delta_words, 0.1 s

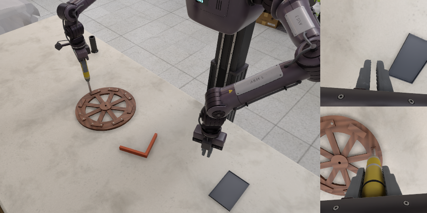R -383 787 1074, 0 100 1, -46 -1 89, 29. L 170 847 602, 0 100 0, 91 0 -42, 9. Base. Camera 1739, -1 70 71, 100 1 0

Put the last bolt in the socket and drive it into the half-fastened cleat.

R right 1 down 4 tipaway 0 close 29 L right 0 open 1 B500500500
